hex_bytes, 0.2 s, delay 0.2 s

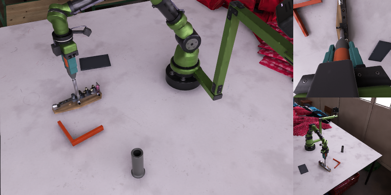R -294 663 840, 0 100 -1, -60 1 80, 35. Camera 858, -1 70 71, 100 1 0

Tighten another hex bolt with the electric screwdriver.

7D282880F7EA7F17FEFFF
